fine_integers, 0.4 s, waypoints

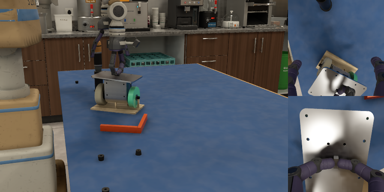R 387 -32 890, -3 -3 -100, -57 -82 4, 3, tips 0 -10 130, 0 9 130. L 386 107 956, 0 0 -100, 100 0 0, 126, tips 0 75 146, 0 -74 147. Base. Camera 167 -1175 1139, 26 93 -27, 96 -27 0
38748,-3166,89000,29623,-9184,-234,280,0,-994,12978,0,946,13039,38556,10685,95554,22207,22193,52,12610,0,7455,14602,0,-7406,14654,0,0,0

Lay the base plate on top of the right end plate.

38857,-3070,88755,29618,-9183,-229,0,0,-448,12657,0,50,12530,38564,10693,95553,22208,22194,62,12610,0,7455,14602,0,-7408,14654,1,-4,0
